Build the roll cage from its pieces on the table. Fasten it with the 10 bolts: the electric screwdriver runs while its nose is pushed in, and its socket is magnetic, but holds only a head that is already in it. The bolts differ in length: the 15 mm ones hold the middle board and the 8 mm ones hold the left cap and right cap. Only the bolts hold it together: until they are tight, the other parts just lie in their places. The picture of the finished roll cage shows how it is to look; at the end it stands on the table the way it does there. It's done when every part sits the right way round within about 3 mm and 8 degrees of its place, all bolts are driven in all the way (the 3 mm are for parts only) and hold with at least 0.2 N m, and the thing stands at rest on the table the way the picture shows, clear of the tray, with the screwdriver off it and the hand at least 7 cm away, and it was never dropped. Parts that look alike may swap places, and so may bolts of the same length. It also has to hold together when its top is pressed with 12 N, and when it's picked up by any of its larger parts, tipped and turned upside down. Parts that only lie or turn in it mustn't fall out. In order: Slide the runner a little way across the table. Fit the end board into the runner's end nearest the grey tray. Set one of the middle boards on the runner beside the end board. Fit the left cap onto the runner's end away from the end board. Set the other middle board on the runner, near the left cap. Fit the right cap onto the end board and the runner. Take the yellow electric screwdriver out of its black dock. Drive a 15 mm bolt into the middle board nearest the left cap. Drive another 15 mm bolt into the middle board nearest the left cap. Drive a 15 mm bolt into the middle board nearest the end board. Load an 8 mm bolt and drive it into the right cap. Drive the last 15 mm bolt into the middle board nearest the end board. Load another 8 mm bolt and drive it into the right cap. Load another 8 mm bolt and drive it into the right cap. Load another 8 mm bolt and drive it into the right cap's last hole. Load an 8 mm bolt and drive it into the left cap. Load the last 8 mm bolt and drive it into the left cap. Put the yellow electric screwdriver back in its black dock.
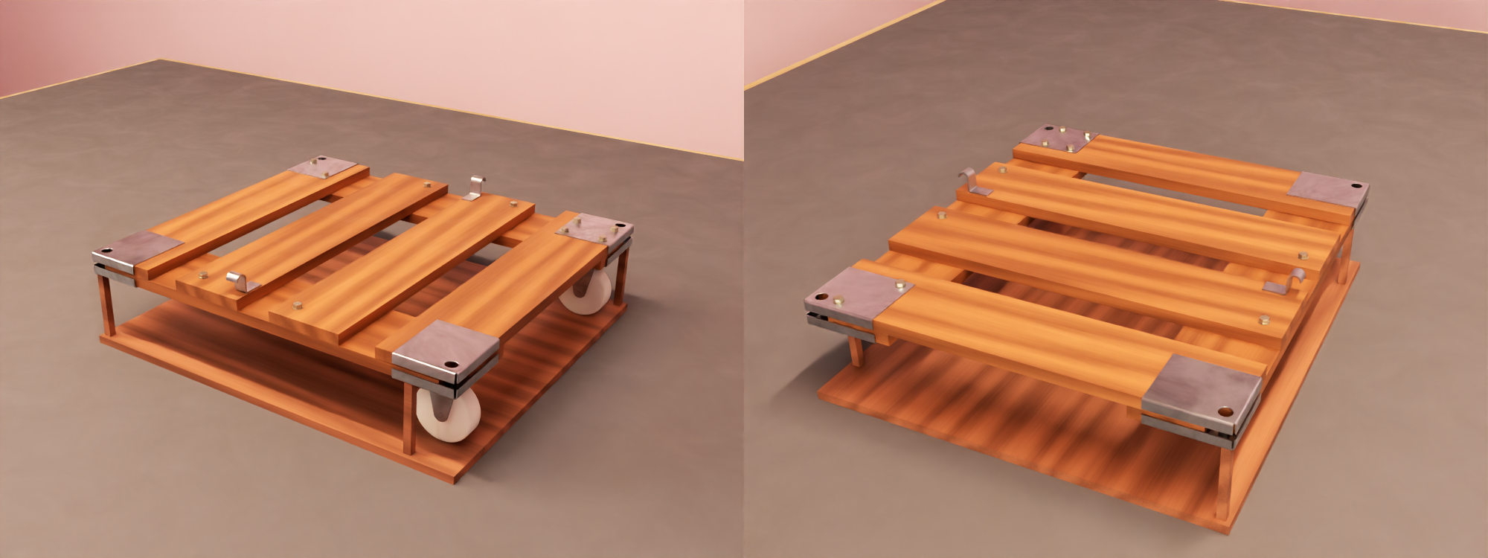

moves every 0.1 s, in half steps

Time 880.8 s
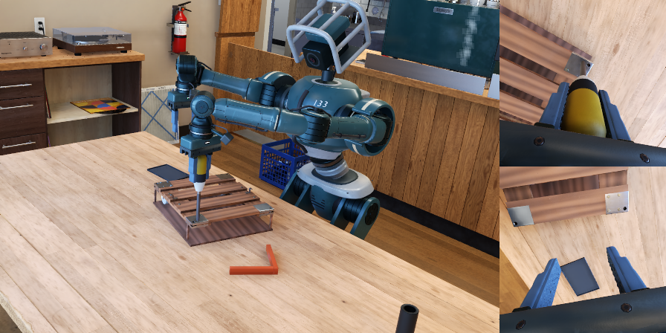C521 R458641685500600500418499442060e455608757 L478650604500600500430500428035e552606607

hold
hold
hold
hold
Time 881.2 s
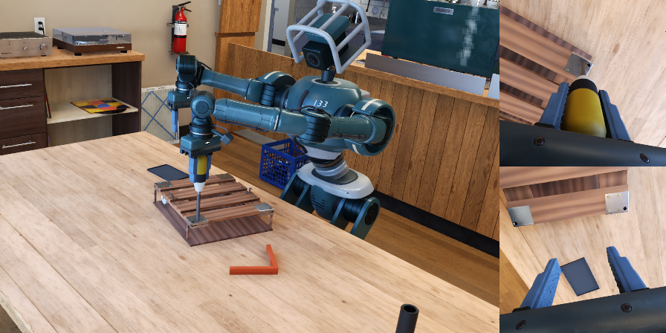C521 R458641685500600500418499442060e455608757 L478650604500600501430500428035e552606607

L501510502
hold
hold
L498512501
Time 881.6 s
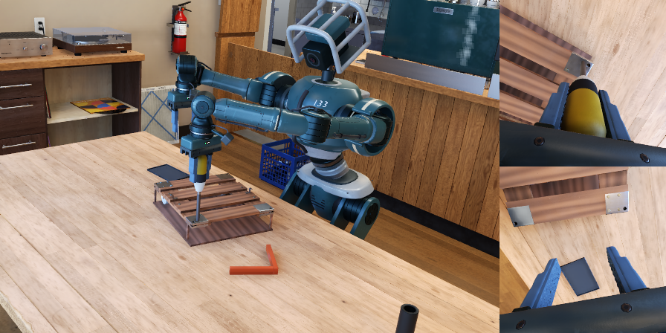C521 R458641685500600500418499442060e455608757 L478651604499600500430500428035e552606606

hold
hold
L501510502
hold
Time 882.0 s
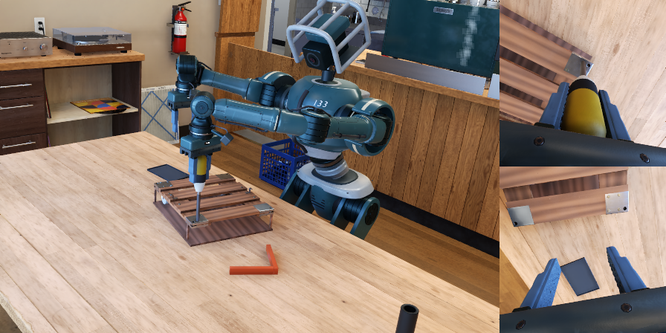C521 R458641685500600500418499442060e455608757 L478651604500600500430500428035e552606607

hold
L498512501
hold
hold
